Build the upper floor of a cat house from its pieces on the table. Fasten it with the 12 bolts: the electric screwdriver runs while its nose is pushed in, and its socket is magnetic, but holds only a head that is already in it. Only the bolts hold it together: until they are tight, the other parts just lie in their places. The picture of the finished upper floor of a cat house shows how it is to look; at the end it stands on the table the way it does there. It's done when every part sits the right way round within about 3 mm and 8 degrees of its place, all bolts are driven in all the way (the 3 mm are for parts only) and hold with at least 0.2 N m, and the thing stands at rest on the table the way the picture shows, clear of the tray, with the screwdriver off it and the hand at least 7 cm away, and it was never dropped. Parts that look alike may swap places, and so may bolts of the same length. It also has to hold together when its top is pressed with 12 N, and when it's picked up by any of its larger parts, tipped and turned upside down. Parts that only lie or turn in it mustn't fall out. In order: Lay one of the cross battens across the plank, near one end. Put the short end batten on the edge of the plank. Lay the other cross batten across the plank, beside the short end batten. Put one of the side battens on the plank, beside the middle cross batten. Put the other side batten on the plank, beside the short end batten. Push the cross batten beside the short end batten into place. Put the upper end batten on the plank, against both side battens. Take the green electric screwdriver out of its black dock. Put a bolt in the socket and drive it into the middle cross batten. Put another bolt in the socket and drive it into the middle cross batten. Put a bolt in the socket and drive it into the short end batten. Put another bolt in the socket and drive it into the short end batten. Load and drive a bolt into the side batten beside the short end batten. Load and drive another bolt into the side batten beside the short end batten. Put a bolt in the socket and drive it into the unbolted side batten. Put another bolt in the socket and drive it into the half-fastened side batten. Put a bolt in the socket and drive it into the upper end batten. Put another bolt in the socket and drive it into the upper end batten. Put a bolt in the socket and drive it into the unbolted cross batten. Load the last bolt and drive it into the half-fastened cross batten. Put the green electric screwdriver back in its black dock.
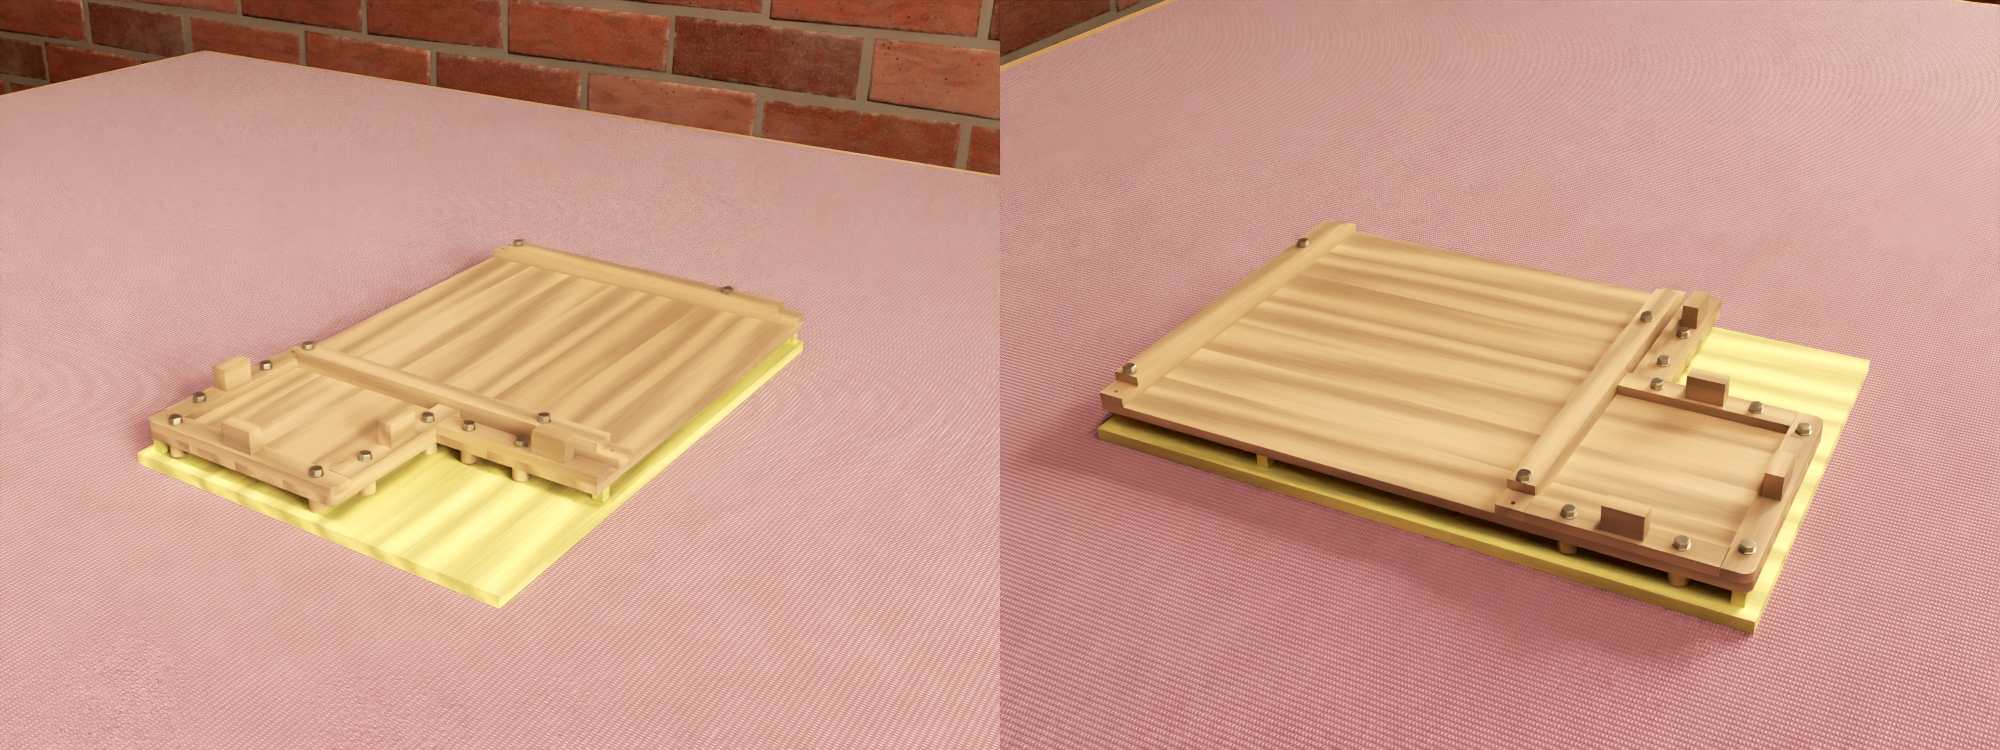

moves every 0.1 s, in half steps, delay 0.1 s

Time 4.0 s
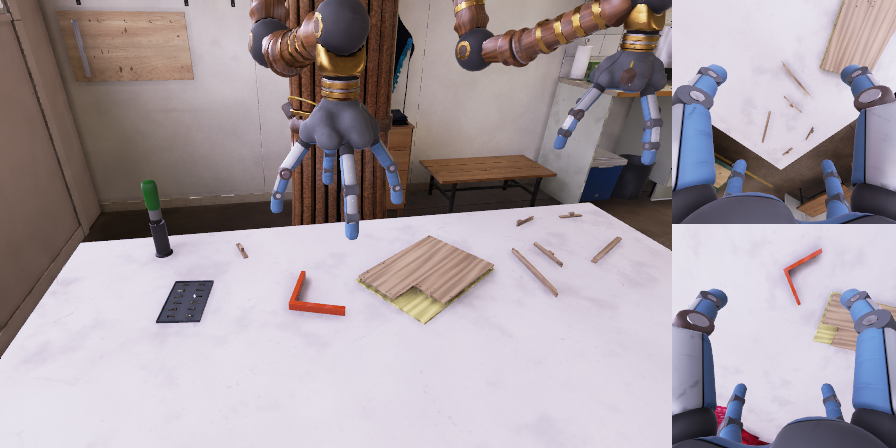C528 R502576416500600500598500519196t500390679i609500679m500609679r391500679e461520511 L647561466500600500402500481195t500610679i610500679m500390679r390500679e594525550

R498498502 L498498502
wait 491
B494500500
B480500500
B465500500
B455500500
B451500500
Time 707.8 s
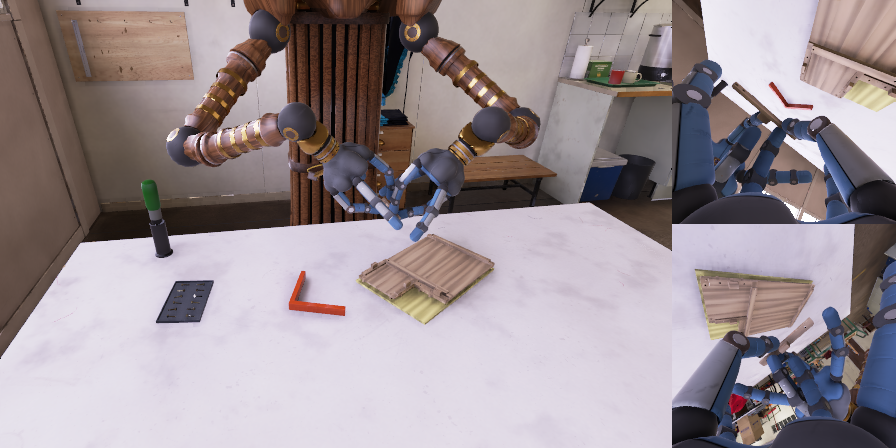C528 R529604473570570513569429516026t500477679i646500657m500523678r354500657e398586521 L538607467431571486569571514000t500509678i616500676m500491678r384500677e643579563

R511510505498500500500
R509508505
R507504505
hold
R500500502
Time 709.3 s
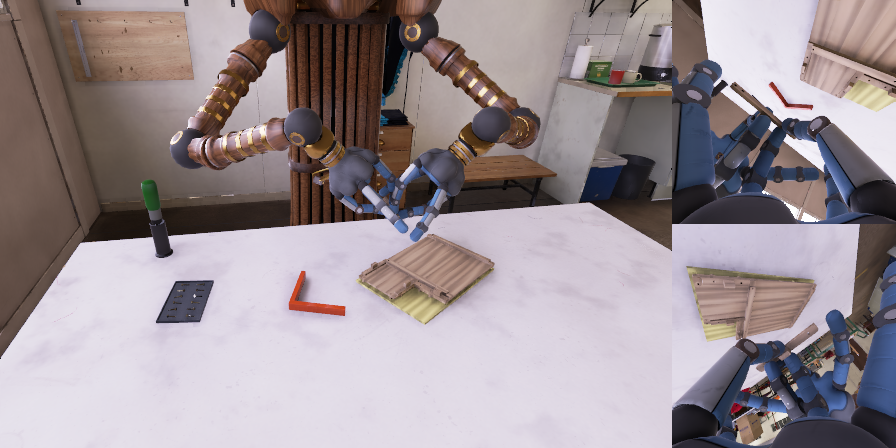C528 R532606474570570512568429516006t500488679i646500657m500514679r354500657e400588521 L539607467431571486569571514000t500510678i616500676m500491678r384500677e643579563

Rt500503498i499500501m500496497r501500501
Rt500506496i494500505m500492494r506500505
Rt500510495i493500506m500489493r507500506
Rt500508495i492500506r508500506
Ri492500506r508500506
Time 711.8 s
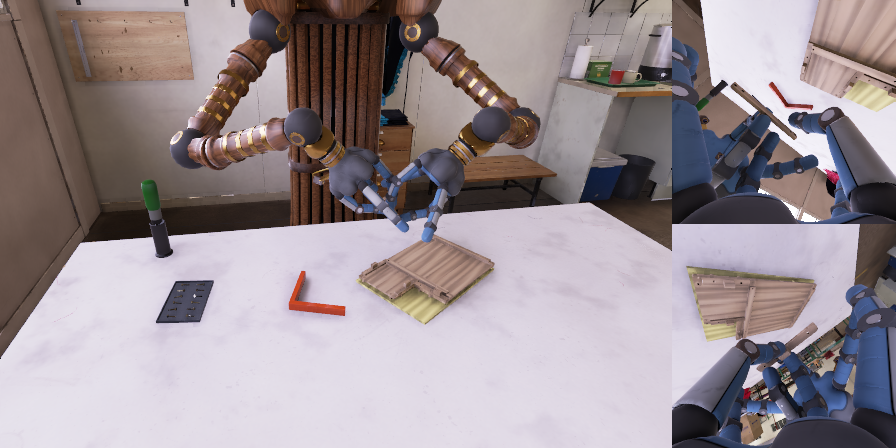C528 R532606474570570512568429516003t500489678i615500677m500512678r384500677e400588521 L538607467431571486569571514026t500522679i645500658m500477679r355500658e643579563

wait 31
L502496504
L507490505
R498496502 L515482508
R494492503 L527470511
R488490499502504502500 L540458514500502498500e525472505
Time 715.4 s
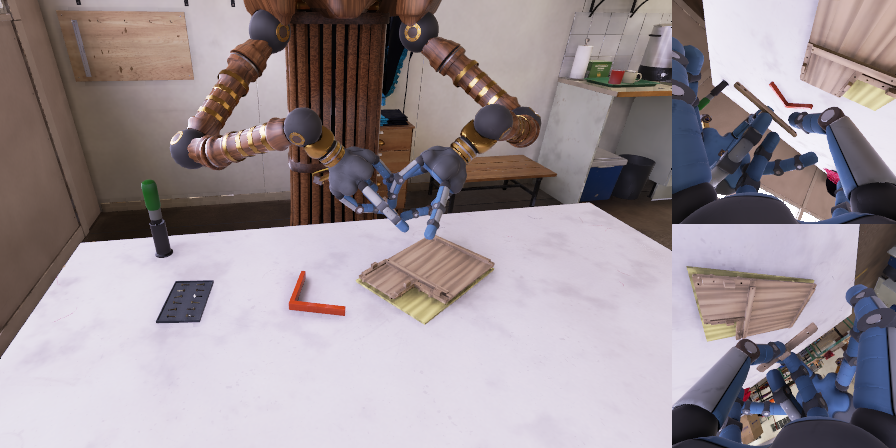C528 R532606474570570512568429516003t500489678i615500677m500512678r384500677e400588521 L540605467431571486569571514026t500522679i646500657m500477679r354500658e644578563

R482488498506508503500 L550454517501502494500
R481490494513516509500 L561458521505500487500
R487498491522528516500 L572464528506502479500
R493506489528538521500 L580468535507502471500e543426503
R496514486535544524500 L589472542510502465500
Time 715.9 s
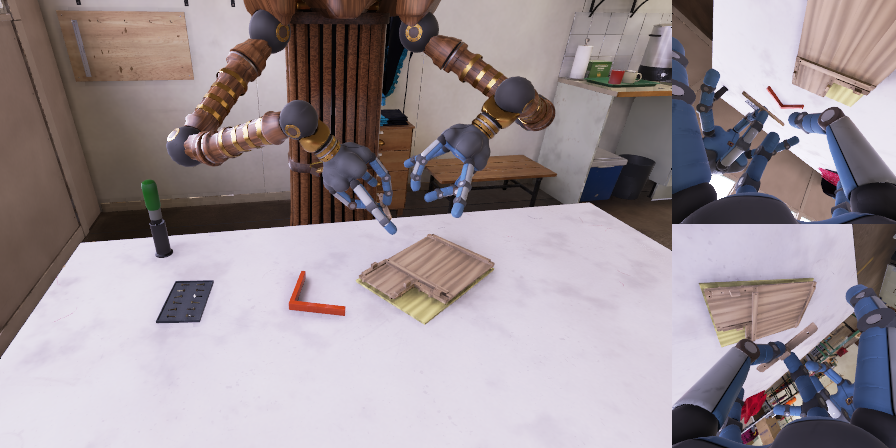C528 R528605472567574511574433499003t500489678i615500677m500512678r384500677e399585520 L556595473438577488576563515026t500522679i646500657m500477679r354500658e653568567

R501518488537550526500e522474465 L594474546510502461500
R503520488535554526500 L595474542509500459500
R501522488531554525500 L591474538509500459500e530408501
R501522490529556525500 L587476539509502459500
R499522488529558527500 L583478539508502461500
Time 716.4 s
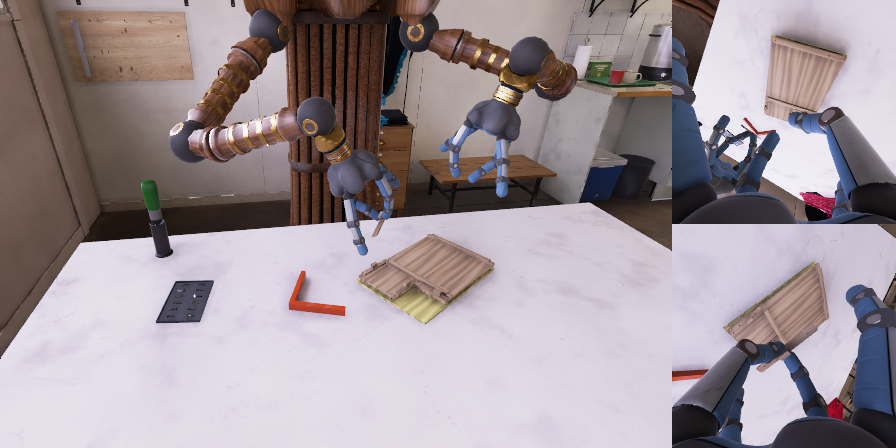C528 R528610468553584509575458448003t500489678i615500677m500512678r384500677e405580512 L580589483465594494592535519026t500523679i646500657m500477679r354500658e664545570

R499522488527562527500e533486472 L575482538506500465500
R501522488523564526500 L562486531505500469500e510444503
R501520488521564524500 L540490520506500479500
R498518486517564524500 L521494512505500487500
R498520486515562525500e540492479 L509498505
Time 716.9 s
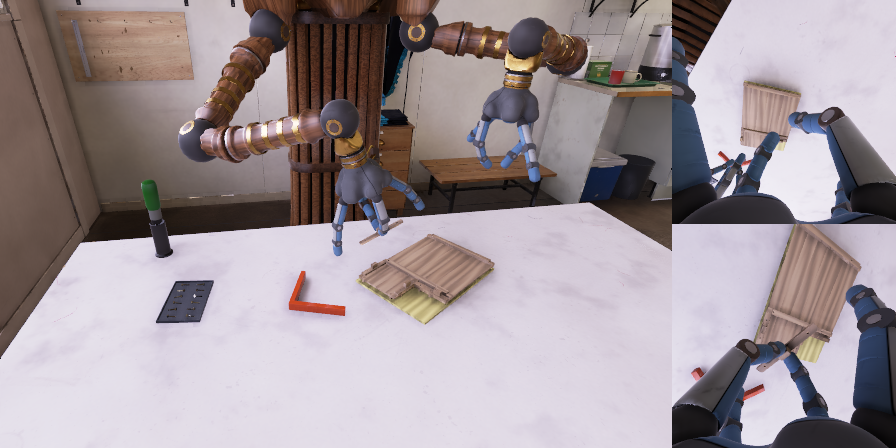C528 R527617464536593506536492407003t500489678i616500677m500512678r384500677e414577506 L602584492496600499598504519026t500523679i646500657m500477679r354500658e669530574

R501520488513564523500 L500498502
R501520490508564521500
R501520488506564521500e541498487
R501520488504566520500
R500526486500562520500m500489493
